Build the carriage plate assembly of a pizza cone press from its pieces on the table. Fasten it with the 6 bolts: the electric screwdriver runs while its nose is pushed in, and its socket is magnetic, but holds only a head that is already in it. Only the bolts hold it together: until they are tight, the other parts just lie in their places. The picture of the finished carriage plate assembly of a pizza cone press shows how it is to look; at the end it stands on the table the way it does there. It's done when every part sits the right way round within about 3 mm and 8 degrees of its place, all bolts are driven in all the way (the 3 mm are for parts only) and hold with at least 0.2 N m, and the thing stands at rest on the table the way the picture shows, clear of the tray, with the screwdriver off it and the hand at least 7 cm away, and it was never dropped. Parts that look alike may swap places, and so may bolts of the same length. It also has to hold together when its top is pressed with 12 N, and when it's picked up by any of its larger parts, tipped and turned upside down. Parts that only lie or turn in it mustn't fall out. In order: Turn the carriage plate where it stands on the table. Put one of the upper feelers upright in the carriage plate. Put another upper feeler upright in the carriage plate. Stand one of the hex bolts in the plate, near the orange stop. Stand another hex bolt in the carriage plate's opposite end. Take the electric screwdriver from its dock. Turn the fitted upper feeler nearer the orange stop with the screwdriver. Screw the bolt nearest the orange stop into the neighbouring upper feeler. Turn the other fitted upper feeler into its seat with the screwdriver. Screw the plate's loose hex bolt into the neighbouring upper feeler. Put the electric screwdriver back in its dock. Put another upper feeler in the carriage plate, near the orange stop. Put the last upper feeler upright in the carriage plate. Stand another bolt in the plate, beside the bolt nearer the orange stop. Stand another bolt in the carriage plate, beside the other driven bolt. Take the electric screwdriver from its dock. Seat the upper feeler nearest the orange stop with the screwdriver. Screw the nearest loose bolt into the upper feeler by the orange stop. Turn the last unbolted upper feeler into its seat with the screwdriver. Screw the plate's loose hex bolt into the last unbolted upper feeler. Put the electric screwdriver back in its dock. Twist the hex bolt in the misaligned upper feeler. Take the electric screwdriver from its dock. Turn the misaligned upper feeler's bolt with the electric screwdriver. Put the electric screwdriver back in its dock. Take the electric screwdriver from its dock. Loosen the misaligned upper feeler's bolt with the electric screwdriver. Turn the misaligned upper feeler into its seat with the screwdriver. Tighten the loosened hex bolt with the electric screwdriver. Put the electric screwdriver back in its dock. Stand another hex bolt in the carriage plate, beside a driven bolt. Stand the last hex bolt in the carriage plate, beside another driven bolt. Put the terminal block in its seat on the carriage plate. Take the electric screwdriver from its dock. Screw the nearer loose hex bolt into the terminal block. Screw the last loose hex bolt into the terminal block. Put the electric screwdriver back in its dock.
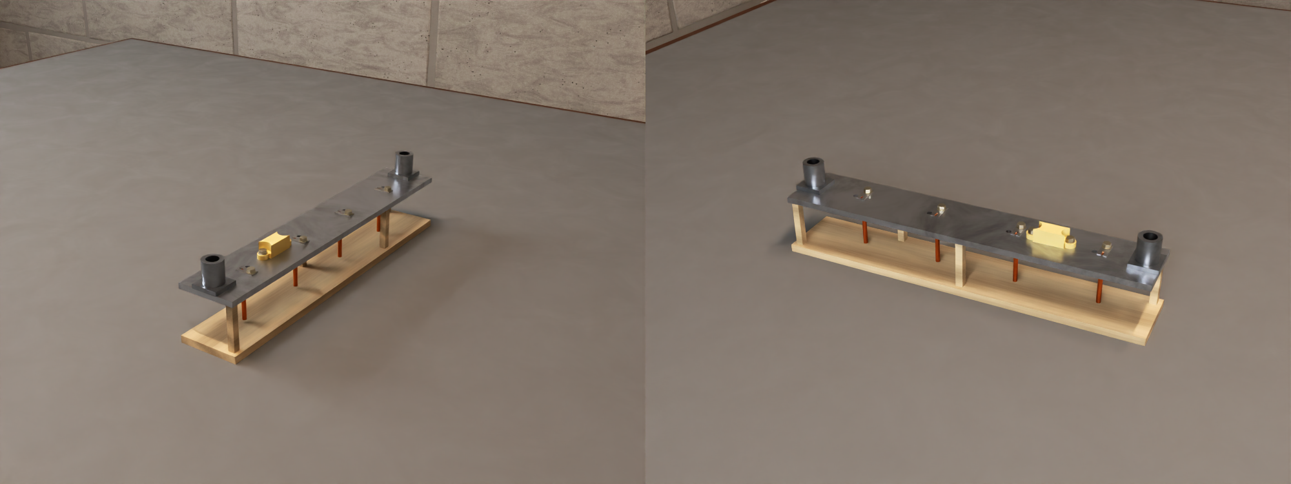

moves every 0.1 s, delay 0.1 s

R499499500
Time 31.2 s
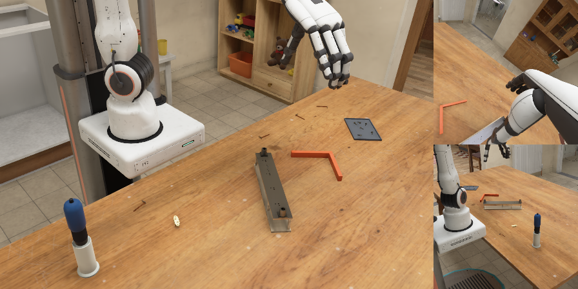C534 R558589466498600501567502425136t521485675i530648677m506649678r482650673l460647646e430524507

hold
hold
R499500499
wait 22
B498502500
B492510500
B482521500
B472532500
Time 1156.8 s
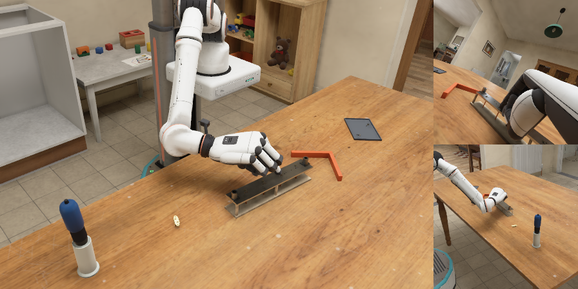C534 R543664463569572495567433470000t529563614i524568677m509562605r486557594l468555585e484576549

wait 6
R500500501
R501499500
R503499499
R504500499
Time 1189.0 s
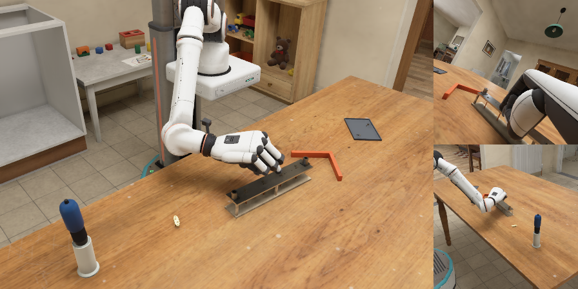C534 R544664464569572495568433470000t529563614i525565676m509562606r486557594l468555585e485575550

Ri498507502
hold
hold
hold
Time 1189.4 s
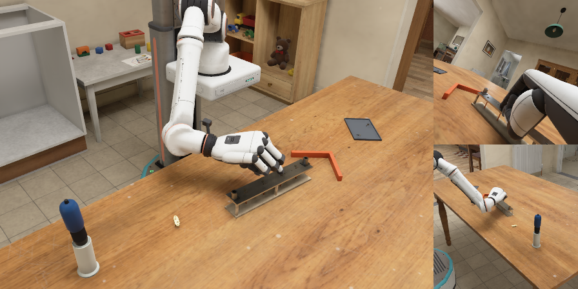C534 R544664464569572495568433470000t529563614i524570677m509562606r486557594l468555585e485575550

hold
Ri499502501
Ri500501500
hold
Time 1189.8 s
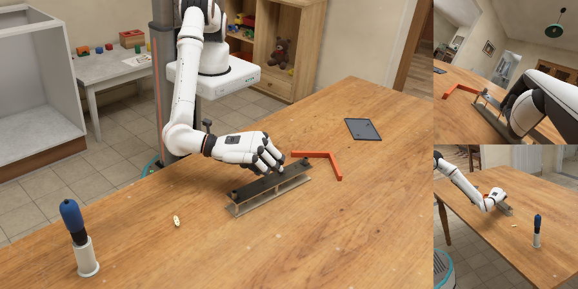C534 R544664464569572495568433470000t529563614i524571678m509562606r486557594l468555585e485575549

Ri500501500
Ri500499500
hold
Ri500498499
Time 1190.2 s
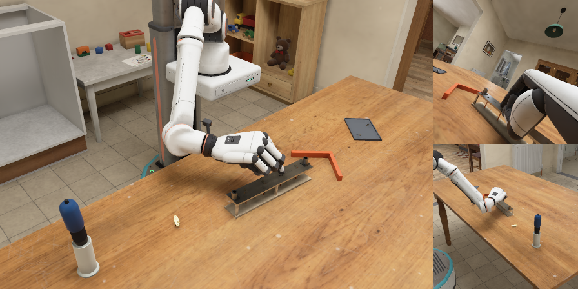C534 R544664464569572495568433470000t529563614i524572678m509562606r486557594l468555585e485575549

Ri500497499
Ri500497499
Ri501493498
Ri501496499
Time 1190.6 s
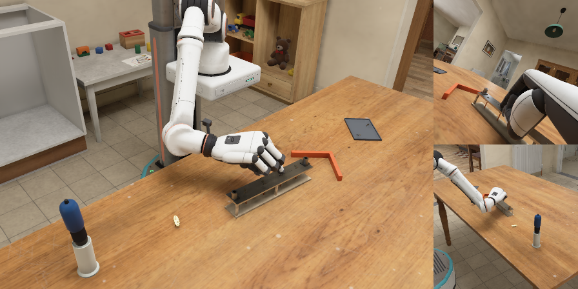C534 R544664464569572495567433470000t529563614i524571678m509562606r486557594l468555585e485575549

Ri501496499
hold
Ri500496499
hold
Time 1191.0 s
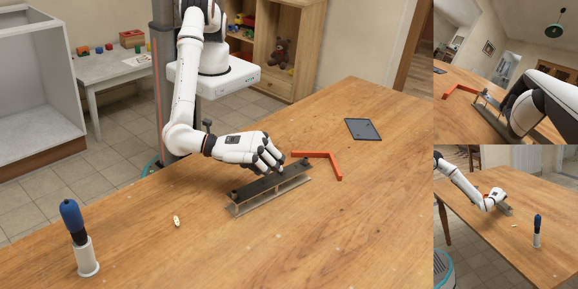C534 R544664464569572495567433470000t529563614i525569677m509562606r486557594l468555585e485575549

hold
hold
hold
hold
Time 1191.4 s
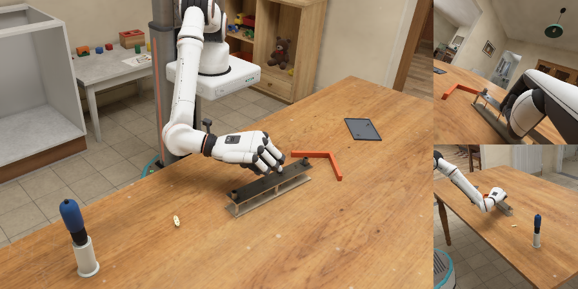C534 R544664464570572495567433470000t529563614i525567677m509562606r486557594l468555585e485575550

hold
hold
hold
Ri500499500
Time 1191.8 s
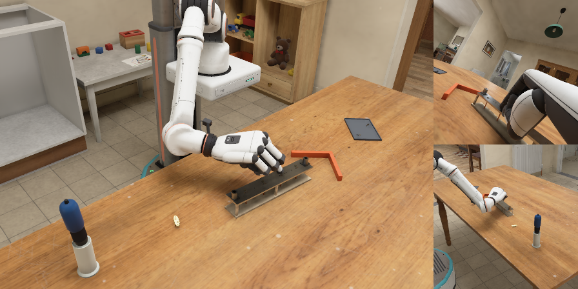C534 R544664464570572495567433470000t529563614i525567677m509562606r486557594l468555585e485575550

hold
hold
hold
hold
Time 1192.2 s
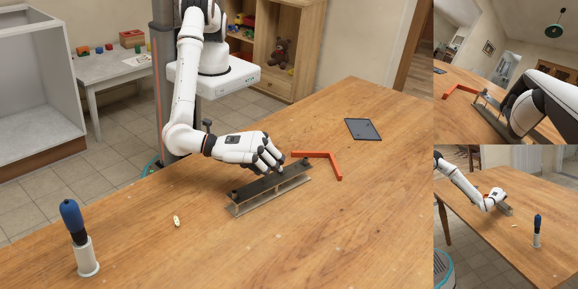C534 R544664464569572495567433470000t529563614i524569677m509562606r486557594l468555585e485575550

hold
Ri500497499
hold
hold
